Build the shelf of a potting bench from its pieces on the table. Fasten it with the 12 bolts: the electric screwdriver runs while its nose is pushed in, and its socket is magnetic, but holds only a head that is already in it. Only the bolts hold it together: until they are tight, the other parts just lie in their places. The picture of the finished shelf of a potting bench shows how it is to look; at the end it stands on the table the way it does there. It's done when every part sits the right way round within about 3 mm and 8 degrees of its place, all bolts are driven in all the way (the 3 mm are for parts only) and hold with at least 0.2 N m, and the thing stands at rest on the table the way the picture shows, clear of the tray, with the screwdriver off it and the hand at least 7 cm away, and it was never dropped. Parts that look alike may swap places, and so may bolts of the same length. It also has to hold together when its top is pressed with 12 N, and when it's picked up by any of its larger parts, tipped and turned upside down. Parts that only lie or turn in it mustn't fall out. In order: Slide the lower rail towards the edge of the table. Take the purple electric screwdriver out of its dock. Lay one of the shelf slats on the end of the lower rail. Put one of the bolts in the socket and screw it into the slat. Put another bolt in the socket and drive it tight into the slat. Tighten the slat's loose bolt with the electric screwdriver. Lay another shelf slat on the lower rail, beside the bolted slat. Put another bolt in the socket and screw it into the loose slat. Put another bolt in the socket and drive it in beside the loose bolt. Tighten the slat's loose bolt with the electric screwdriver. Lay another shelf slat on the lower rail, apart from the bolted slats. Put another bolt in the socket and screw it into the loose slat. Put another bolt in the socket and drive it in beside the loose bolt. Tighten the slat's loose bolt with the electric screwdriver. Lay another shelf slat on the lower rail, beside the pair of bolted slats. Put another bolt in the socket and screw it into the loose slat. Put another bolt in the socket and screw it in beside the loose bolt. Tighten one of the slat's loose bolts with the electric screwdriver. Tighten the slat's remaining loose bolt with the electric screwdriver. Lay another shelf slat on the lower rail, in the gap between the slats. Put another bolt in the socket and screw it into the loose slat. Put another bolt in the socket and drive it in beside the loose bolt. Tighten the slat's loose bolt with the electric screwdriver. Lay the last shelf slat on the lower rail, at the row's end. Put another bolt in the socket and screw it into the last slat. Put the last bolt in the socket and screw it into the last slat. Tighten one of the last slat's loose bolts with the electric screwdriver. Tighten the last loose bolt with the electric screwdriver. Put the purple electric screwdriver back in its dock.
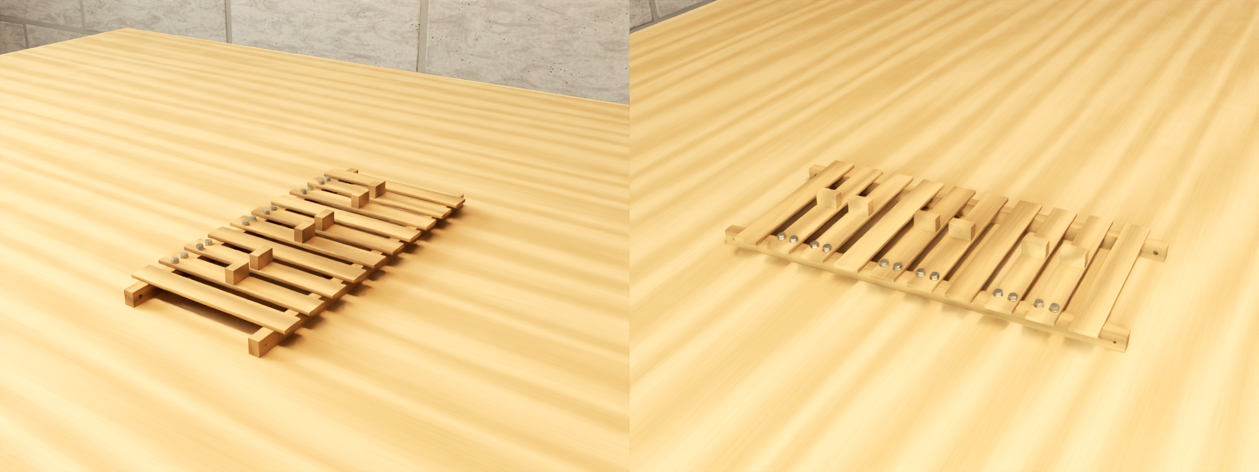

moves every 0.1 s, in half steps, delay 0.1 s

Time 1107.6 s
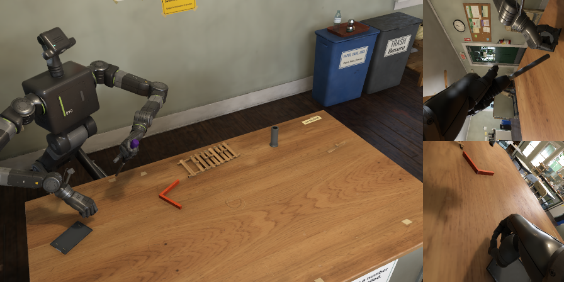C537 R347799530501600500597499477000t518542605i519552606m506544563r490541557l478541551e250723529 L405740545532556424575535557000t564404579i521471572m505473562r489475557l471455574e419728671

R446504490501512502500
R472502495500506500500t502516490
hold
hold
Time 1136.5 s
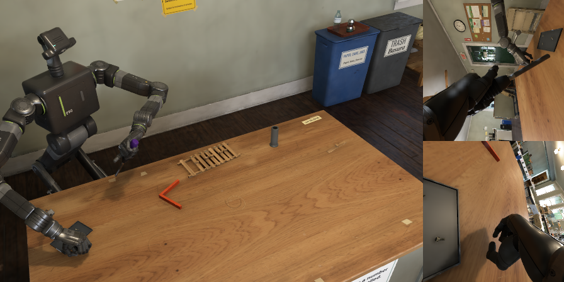C537 R354801477509594468597500525003t518534607i518560608m506543574r490541566l478539559e266730526 L405740545532556424574535557000t564404579i521471572m505473562r489475557l471455574e419728671

R499496503
hold
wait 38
R499488503
R499474505499498503500
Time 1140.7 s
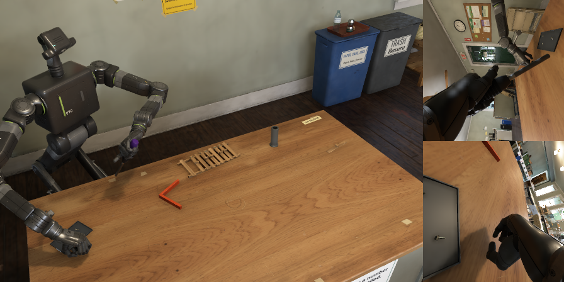C537 R353801477509594468597500525003t518534607i518560608m506543574r490541566l478539559e266731527 L405740545532556424574535557000t564404579i521471572m505473562r489475557l471455574e419728671

R493472508500488507500
R487484514501478513500
R483496519503470517500
R481500523502466520500
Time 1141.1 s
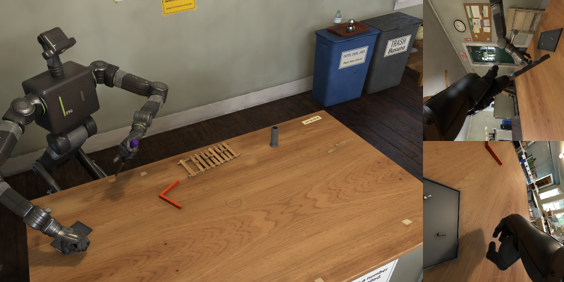C537 R352797478507595468595504532003t518534607i518560608m506543574r490541566l478539559e266729526 L405740545532556423574535557000t564404579i521471572m505473562r489475557l471455574e419728671

R478498522502464520500
R479498524505464520500
R479500524506464518500e526492497
R479500524506464518500
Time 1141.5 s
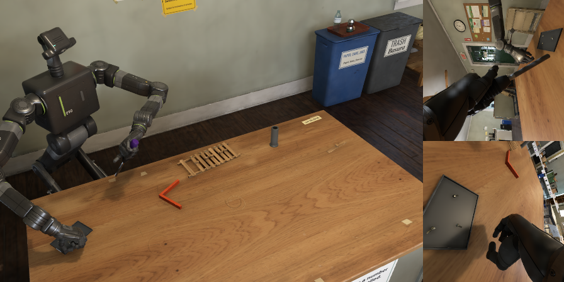C537 R348798482502596471583515553003t518534607i518560608m506543574r490541566l478539559e269729526 L405740545532556424574535557000t564404579i521471572m505473562r489475557l471455574e419728671

R478498522505464516500
R479500524506462515500
R479498524508462514500
R479498524508462514500
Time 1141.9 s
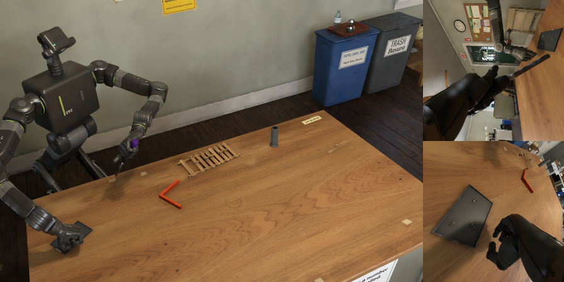C537 R344798486498597474565520573003t518534607i518560608m506543574r490541566l478539559e273728525 L405740545532556424574535557000t564404579i521471572m505473562r489475557l471455574e418728671

R477500525509464511500
R477500525508464509500
R476500526509462508500
R478498526511462507500
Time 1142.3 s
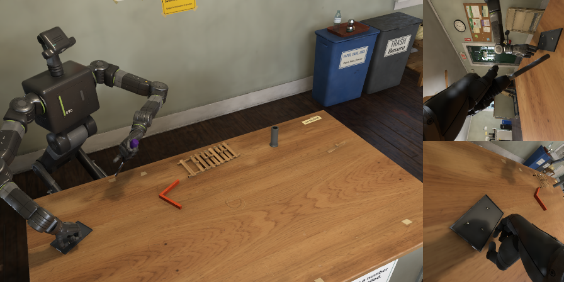C537 R340799491497598479543520588003t518534607i518560608m506543574r490541566l478539559e277728525 L405740545532556424574535557000t564404579i521471572m505473562r489475557l471455574e418728671

R478500526514462508500
R478500526513464506500
R478502526515462505500
R475502524516464504500
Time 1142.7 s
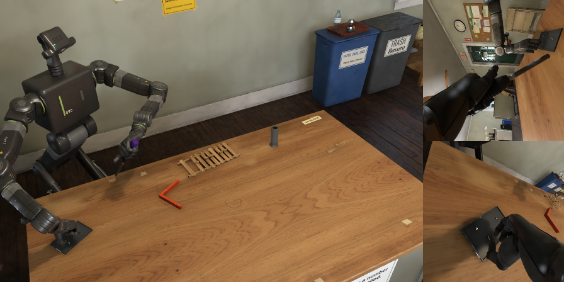C537 R336799496497599487518514597003t518534607i518560608m506543574r490541566l478539559e280729525 L405740545532556424574535557000t564404579i521471572m505473562r489475557l471455574e418728671

R475500524518464503500
R476500526517464502500
R477502525516464500500
R477504525518466499500e518502503
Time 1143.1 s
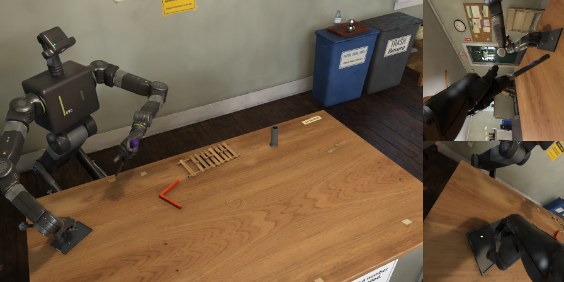C537 R331800501497600497493502600003t518534607i518560608m506543574r490541566l478539559e283730526 L405740545532556424574535557000t564404579i521471572m505473562r489475557l471455574e418728671

R480502521516474500500
R486498515512480500500
R490500510507488500500
hold
